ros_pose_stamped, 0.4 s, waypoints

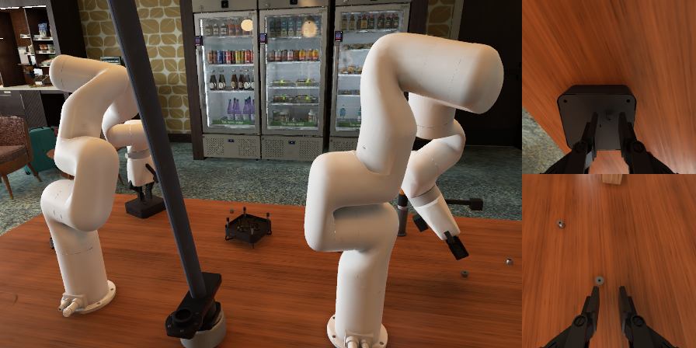R 313 -586 94, -11 -57 -82, -99 8 8, 26. L 542 436 81, -1 0 -100, -92 38 1, 26. Camera -569 -264 582, 92 20 -33, 21 -98 -2
right_pose: {position: {x: 0.3133, y: -0.5862, z: 0.0939}, orientation: {x: 0.655, y: -0.692, z: 0.177, w: 0.246}}
right_gripper: {position: 0.0260}
left_pose: {position: {x: 0.5421, y: 0.4365, z: 0.0814}, orientation: {x: 0.555, y: -0.832, z: -0.001, w: 0.004}}
left_gripper: {position: 0.0260}

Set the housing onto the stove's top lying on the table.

right_pose: {position: {x: 0.3248, y: -0.6168, z: 0.0478}, orientation: {x: 0.609, y: -0.724, z: 0.209, w: 0.247}}
left_pose: {position: {x: 0.5414, y: 0.4362, z: 0.0798}, orientation: {x: 0.554, y: -0.832, z: 0.000, w: 0.003}}
